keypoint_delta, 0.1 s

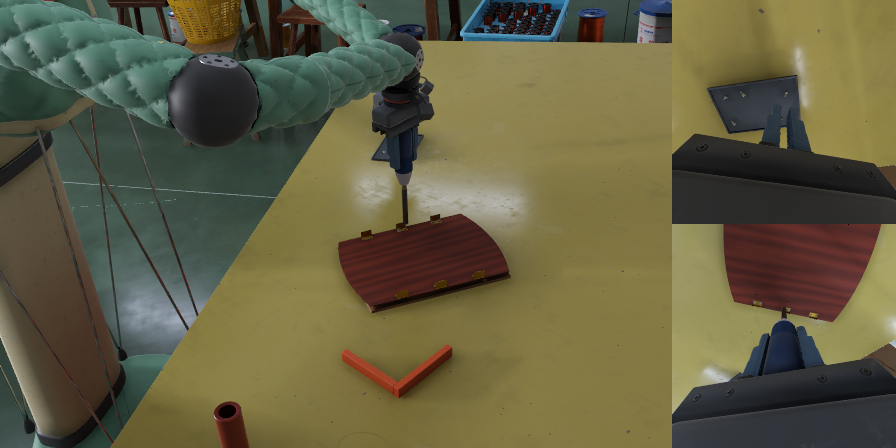R 69 706 1329, 0 100 3, -76 2 -66, 36. L 73 832 1691, -1 100 0, -65 -1 -76, 10. Camera 1655, -5 54 84, 100 9 0

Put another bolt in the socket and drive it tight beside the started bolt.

R500501502473500476527498522 L500500500
